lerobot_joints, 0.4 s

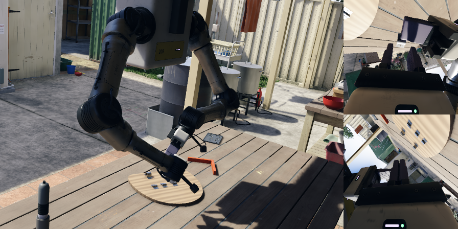R joints 31 49 -84 96 122 -52 4, 260 -146 167, -43 78 -45, -17 -56 -81, 1. L joints 33 13 -89 107 -137 59 112, 225 -133 208, -16 -56 -81, 44 -78 45, 36. Torso joints 570. Base. Camera 884 -1315 801, -47 83 -30, 84 53 13
{"right_j1.pos": 30.5, "right_j2.pos": 49.0, "right_j3.pos": -83.7, "right_j4.pos": 95.8, "right_j5.pos": 122.4, "right_j6.pos": -51.8, "right_j7.pos": 3.5, "right_grip.pos": 1, "left_j1.pos": 33.2, "left_j2.pos": 13.3, "left_j3.pos": -89.3, "left_j4.pos": 106.8, "left_j5.pos": -136.7, "left_j6.pos": 59.1, "left_j7.pos": 112.4, "left_grip.pos": 38, "t1.pos": 569.6, "forward.pos": 0.0, "left.pos": 0.0, "turn_left.pos": 0.0}

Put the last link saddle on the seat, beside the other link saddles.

{"right_j1.pos": 30.5, "right_j2.pos": 49.0, "right_j3.pos": -83.7, "right_j4.pos": 95.8, "right_j5.pos": 122.4, "right_j6.pos": -51.8, "right_j7.pos": 3.5, "right_grip.pos": 0, "left_j1.pos": 32.4, "left_j2.pos": 11.5, "left_j3.pos": -90.3, "left_j4.pos": 103.1, "left_j5.pos": -137.5, "left_j6.pos": 57.1, "left_j7.pos": 111.8, "left_grip.pos": 38, "t1.pos": 569.7, "forward.pos": 0.0, "left.pos": 0.0, "turn_left.pos": 0.0}
